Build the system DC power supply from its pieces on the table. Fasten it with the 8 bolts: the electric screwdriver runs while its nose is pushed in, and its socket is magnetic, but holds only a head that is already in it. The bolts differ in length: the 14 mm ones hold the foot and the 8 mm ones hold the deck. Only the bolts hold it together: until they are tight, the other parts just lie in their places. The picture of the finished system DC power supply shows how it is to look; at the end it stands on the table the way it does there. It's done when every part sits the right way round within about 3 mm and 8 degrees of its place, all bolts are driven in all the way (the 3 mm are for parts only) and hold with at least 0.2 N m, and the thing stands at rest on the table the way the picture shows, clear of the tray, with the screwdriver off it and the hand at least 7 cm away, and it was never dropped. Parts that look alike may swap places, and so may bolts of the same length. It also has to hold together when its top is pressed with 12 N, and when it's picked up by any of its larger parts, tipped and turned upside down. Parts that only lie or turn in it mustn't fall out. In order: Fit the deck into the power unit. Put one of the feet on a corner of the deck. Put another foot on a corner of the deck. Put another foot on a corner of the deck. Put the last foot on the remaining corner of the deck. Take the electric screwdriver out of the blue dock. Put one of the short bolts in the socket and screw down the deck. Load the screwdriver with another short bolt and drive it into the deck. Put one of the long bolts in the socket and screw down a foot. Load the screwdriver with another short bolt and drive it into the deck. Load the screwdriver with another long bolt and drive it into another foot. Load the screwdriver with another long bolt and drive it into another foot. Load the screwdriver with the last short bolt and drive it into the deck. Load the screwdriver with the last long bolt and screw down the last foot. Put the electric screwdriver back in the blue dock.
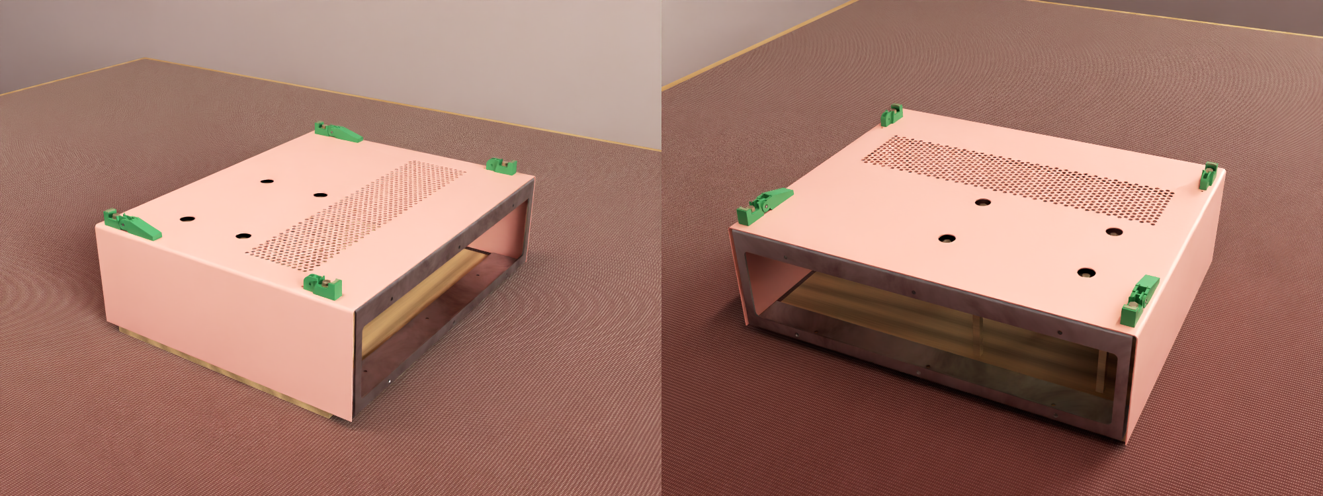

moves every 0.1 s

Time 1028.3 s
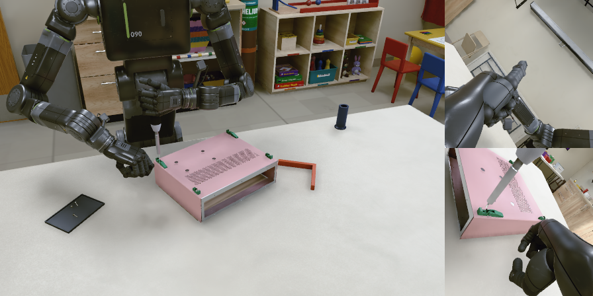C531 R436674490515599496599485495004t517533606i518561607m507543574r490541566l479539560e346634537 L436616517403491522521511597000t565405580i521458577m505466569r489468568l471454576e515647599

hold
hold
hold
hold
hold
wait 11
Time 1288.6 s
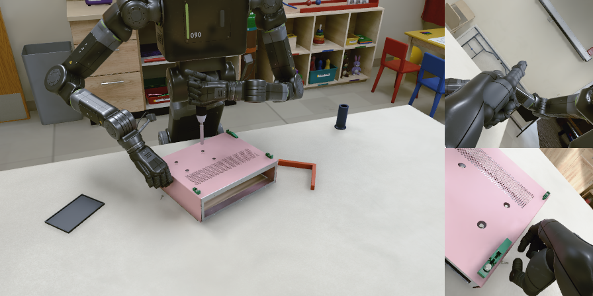C531 R451685498505599513580504440003t517533607i518561608m506543574r490540566l478539559e371625554 L470617537412495547546506588000t565405580i522463572m505470563r489470565l471455576e562648599

R501500500
hold
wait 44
R501497499
R500492495
R500487491
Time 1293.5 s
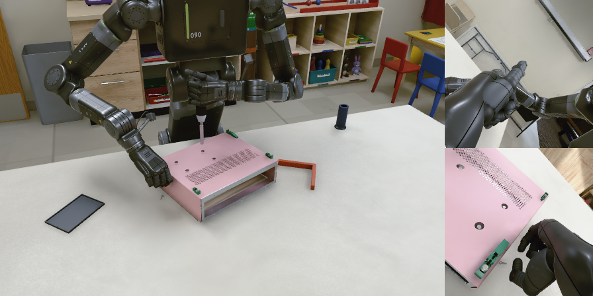C531 R450683496505599513580504440003t517533607i518561608m506543574r490540566l478539559e371624554 L470616537412495547546506588000t565405580i522463572m505470563r489470565l471455576e562648599

R499486490
R500488492
R500493496
hold
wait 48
R501500500
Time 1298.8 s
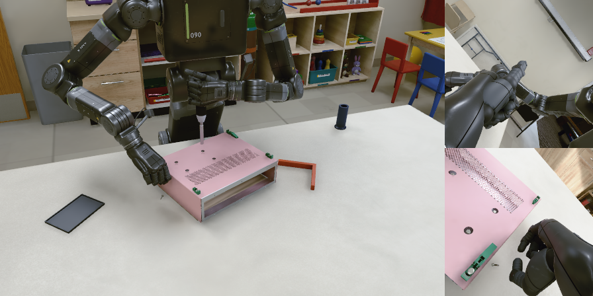C531 R450679494505599513580504440003t517533607i518561608m506543574r490540566l478539559e371623551 L470616537412495547546506588000t565405580i522463572m505470563r489470565l471455576e562648599

R501508502
R501519505
R500529507
R501532508
R501532508
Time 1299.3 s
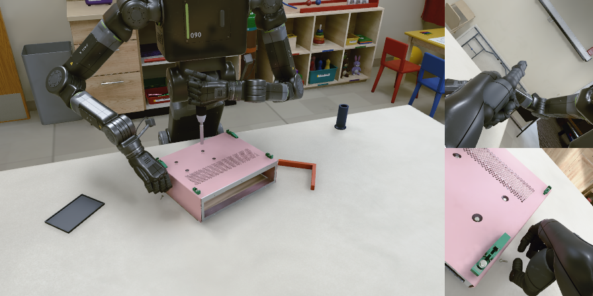C531 R450690496505599513580504440003t517533607i518561608m506543574r490540566l478539559e373626554 L470617537412495547546506588000t565405580i522463572m505470563r489470565l471455576e562648599

R501528507
R501522504e507509507
R501516501
R500509500
hold
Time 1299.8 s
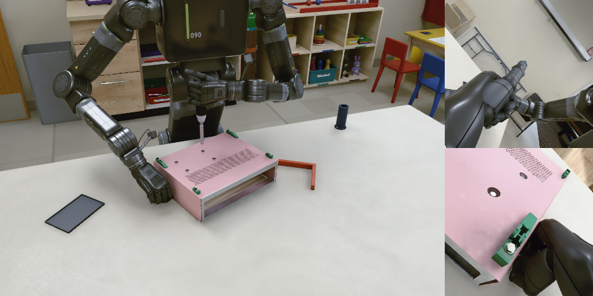C531 R450700498505599513580503440003t517533606i518560607m506543574r490540566l478539559e376630556 L470616537412495547546506588000t565405580i522463572m505470563r489470565l471455576e562648599

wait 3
Ri499501501
hold
R501501501t500501500i499500501
Rt500505500i500496501
R501501500501500500500
R500501501i500495500
Ri500495500
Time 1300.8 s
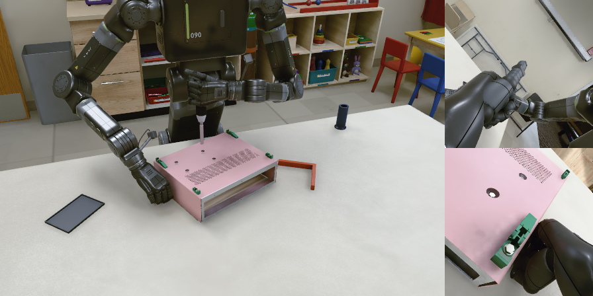C531 R450700498506599513580503440000t517538606i519556608m506543574r490540566l478539559e376630556 L470616537412495547546506588000t565405580i522463572m505470563r489470565l471455576e562648599

Rt500501500i500495500
Rt500501500i500496500
Rt500503500
Rt500499500i500499500
Rt501502499i501497499m500500499r500500498l501500499
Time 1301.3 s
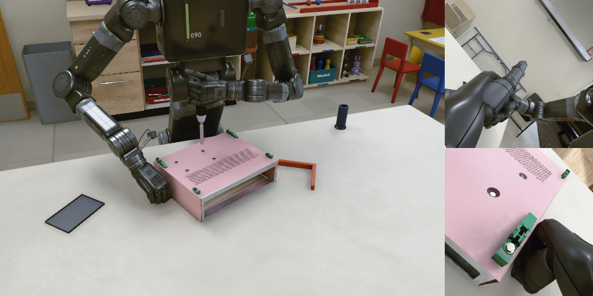C531 R450700498506599513580503440000t517539606i519553608m506543574r490540566l478539559e376630556 L470616537412495547546506588000t565405580i522463572m505470563r489470565l471455576e562648599

Rt501503498i501496498m500500497r500500497l501500497e498496496
R501498501499500501500
R501495501496500502500t500504498m500500497r500500497
R501494500493500502500m500500497r500500497l501500497
R501495500490500503500m500500497
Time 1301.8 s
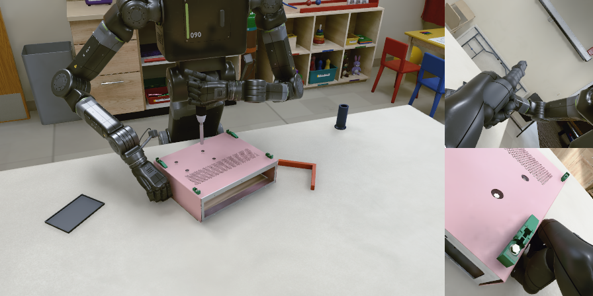C531 R450699498504600508580502439000t518539606i519552608m507543570r490540562l479539556e375629557 L470617537412495547546506588000t565405580i522463572m505470563r489470565l471455576e562648599

R501498501491500503500m500500497r500500497
Rm500500497r500501497l500501498
R501499499m500500497
Ri500496498m500500497r500501498
Rr500501498l500501499
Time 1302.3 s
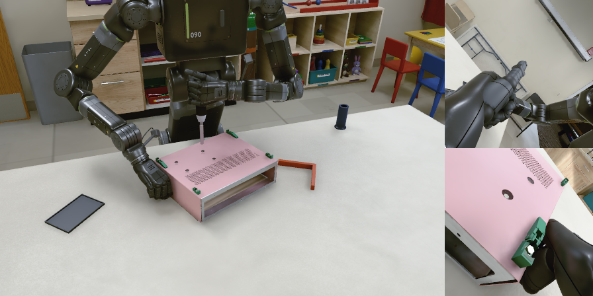C531 R450698498502600500580499439000t518539606i519552608m507543566r490541558l479540553e375630560 L470617537412495547546506588000t565405580i522463572m505470563r489470565l471455576e562648599

Rm500501498
Rl500501499
Rm500501499r499501499
hold
Rr500501499
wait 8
R500499500i501496497
R492498497500498500500
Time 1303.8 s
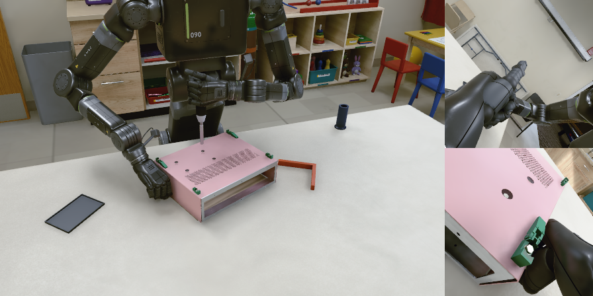C531 R450698498502600500580499440000t517539606i519552608m507545563r490542556l479541552e375630560 L470616537412495547546506588000t565405580i522463572m505470563r489470565l471455576e562648599

R480496494500496500500
R466495490500493501500
R455493488500491501500
R449492485500490500500
R448492485501491500500e479459483
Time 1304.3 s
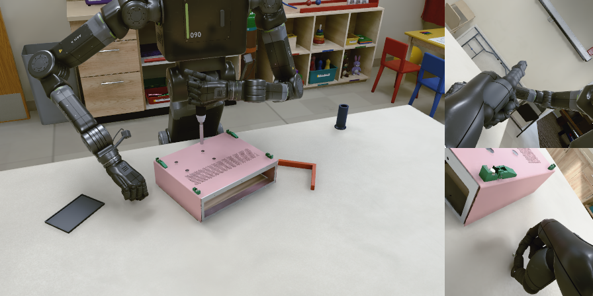C531 R429696491501600500587499451000t517539606i519552608m507545563r490542556l479541552e363612551 L470616537412495547546506588000t565405580i522463572m505470563r489470565l471455576e562648599

R448493485501491501500
R449493485501490501500
R450492484500490500500
R451492484500490500500
R451492485500490500500
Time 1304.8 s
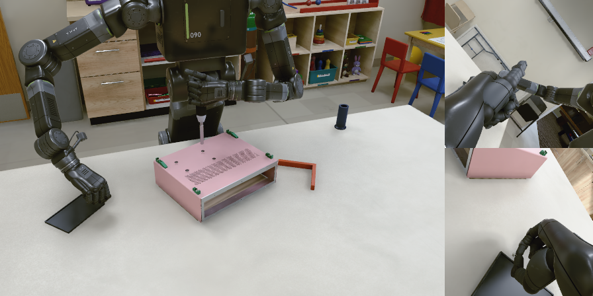C531 R402692483500600501594500467000t517539606i519552608m507545563r490542556l479541552e359603549 L470616537412495547546506588000t565405580i522463572m505470563r489470565l471455576e562648599

R452493486500490500500
R462500489500492501500
R476509493500495501500
R489514496501497501500
R496514499t501503499
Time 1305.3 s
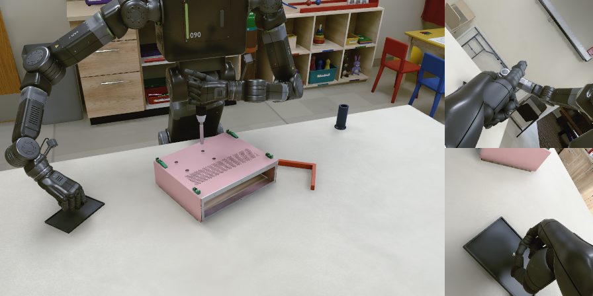C531 R387695479500600501597500477000t517539606i519552608m507545563r490542556l479541552e362608547 L470616537412495547546506588000t565405580i522463572m505470563r489470565l471455576e562648599

R500513500
R502512500
R502507499
R501503500t500503499
hold
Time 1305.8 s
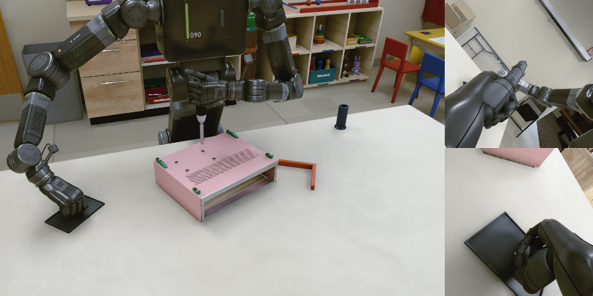C531 R388699478500600501597501477000t518539606i519552607m507545563r490542556l479541552e365612545 L470616537412495547546506588000t565405580i522463572m505470563r489470565l471455576e562648599

Rr499500500
Rm500500501r499500501
Rl500500501
Rt500501499i500498499
Rt500499500i500500501m500500499r501500499l500500499
Ri500501500m500500499l500500499
Rt500498500i500502500
Rt500497500i500503500
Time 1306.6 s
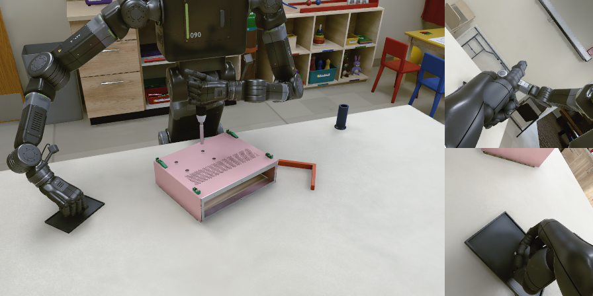C531 R387699478499600501597501477000t518538606i519552607m507545563r491542556l478541551e365612545 L470616537412495547546506588000t565405580i522463572m505470563r489470565l471455576e562648599

Rt500496501i499505501
Rt500495501i499506501
Rt500495501
Ri499504501
Rt500497501
hold
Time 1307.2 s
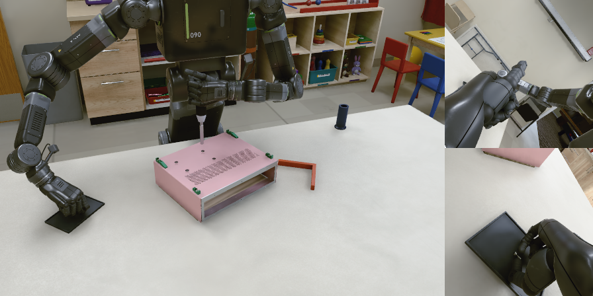C531 R388699479499600501597501477004t518532606i518558607m507545563r491542556l478541551e365612546 L470616537412495547546506588000t565405580i522463572m505470563r489470565l471455576e562648599

Rt500500501i500503502m500499511r499498510l501498508
Rt500501499i500500501r499498509
Rt500504498i500497499m500500506r500499506l501499505
Rt500505498i500496498m500500497r500501497l500501498
Rt499501501i499502501m499500501r500500501l500500501
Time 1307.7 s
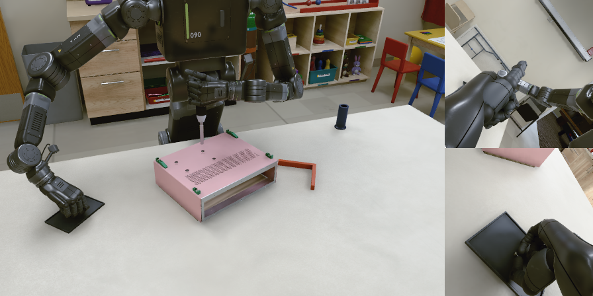C531 R388699479499600501597501477000t518536605i519556606m507543570r490541562l479540557e365612546 L470617537412495547546506588000t565405580i522463572m505470563r489470565l471455576e562648599

Ri499504502
Ri499505503r500499503
Rt500498501i499505503r500500502
Rm500500501
hold
Ri499504502
hold
hold
Ri499503502
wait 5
Ri499503503
Rt500501500
hold
Ri499503502
hold
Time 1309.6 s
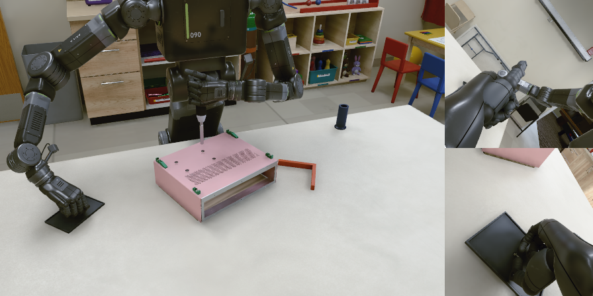C531 R387699479500600501597501477003t517534606i518560608m506543575r490540566l479539559e365612546 L470616537412495547546506588000t565405580i522463572m505470563r489470565l471455576e562648599

hold
hold
Rt500499500
Ri499502502
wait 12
Ri499503502
hold
hold
hold
hold
hold
hold
hold
R501498500
R502491500
R503484501501501501500
R505480504505503501500i500499499
R506479508509506502500i500498498
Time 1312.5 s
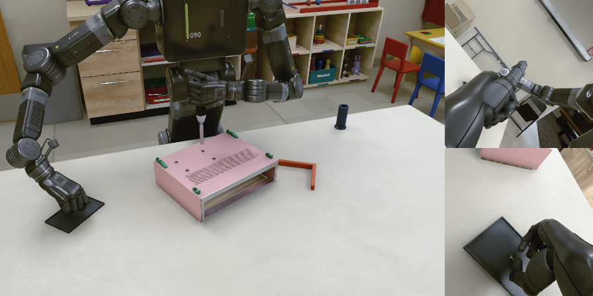C531 R388694479499600504597502475004t517534606i518562610m506543575r490540566l479539559e362608546 L470616537412495547546506588000t565405580i522463572m505470563r489470565l471455576e562648599

R508480511514509502500
R509481512516510503500i500498499
R510482513516511504500
R509482512516512505500
R508482512516512505500
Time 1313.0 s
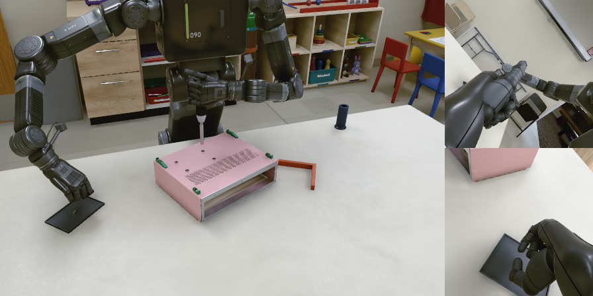C531 R392685487495595530590517460003t518534606i518560608m506543574r490540566l479539559e358598544 L470616537412495547546506588000t565405580i522463572m505470563r489470565l471455576e562648599

R508482511515512506500
R507483512514512507500
R507483511514513507500
R506484510513513508500
R505486509512513509500
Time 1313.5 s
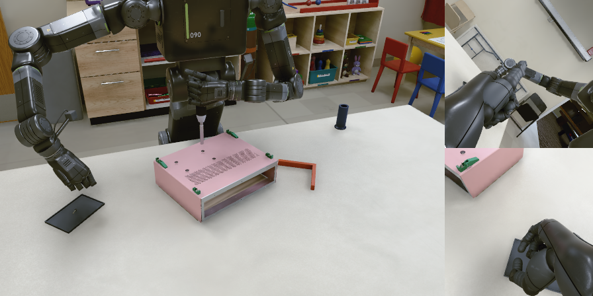C531 R395676493494584554577538449003t518534606i518560608m506543574r490540566l479539559e357591542 L470616537412495547546506588000t565405580i522463572m505470563r489470565l471455576e562648599

R504486507512514510500
R505487507511514510500
R505487506510514510500
R504488506509514511500
R503489505509514512500
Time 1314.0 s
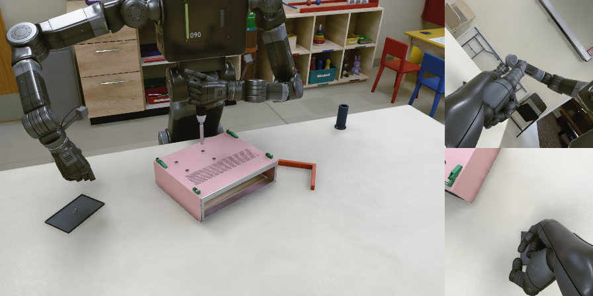C531 R398669497495572569554560441003t518534606i518560608m506543574r490540566l479539559e357588540 L470616537412495547546506588000t565405580i522463572m505470563r489470565l471455576e562648599

R503491505508515512500
R502492503507515512500
R502494503506515512500
R502495503505514512500
R502496503504514512500
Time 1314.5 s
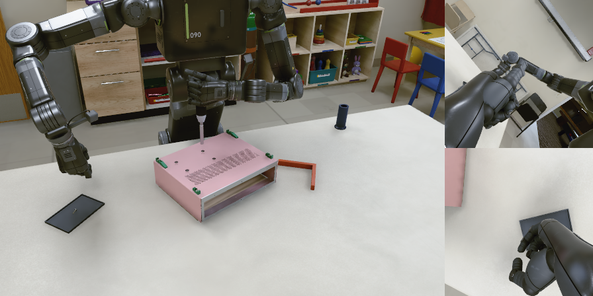C531 R399665500501562578523576439003t518534606i518560608m506543574r490540566l479539559e357588539 L470616537412495547546506588000t565405580i522463572m505470563r489470565l471455576e562648599

R501496502503515513500
R501497502502515513500
R501499501502515513500
R501500500501515513500i500500499
R500501499500515513500i500500499
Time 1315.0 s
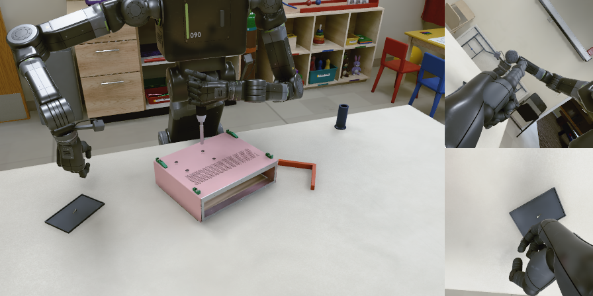C531 R400664500508561579489579440003t518534606i518560608m506543574r490540566l479539559e358589538 L470616537412495547546506588000t565405580i522463572m505470563r489470565l471455576e562648599

R499502498499515513500i500501500
R499503498498516513500i500500501
R499504497497515513500
R498505497497515513500
R498505496496515513500
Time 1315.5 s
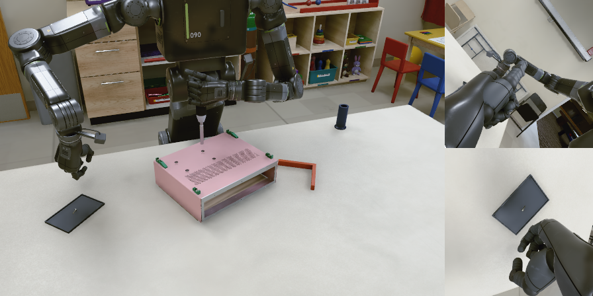C531 R399667499515566574455571445003t517534606i518560608m506543574r490540566l479539559e359592537 L470616537412495547546506588000t565405580i522463572m505470563r489470565l471455576e562648599

R498506496495515513500i500500499
R497507495494515512500
R497507495493514512500
R497507495493514512500
R497507494492514511500
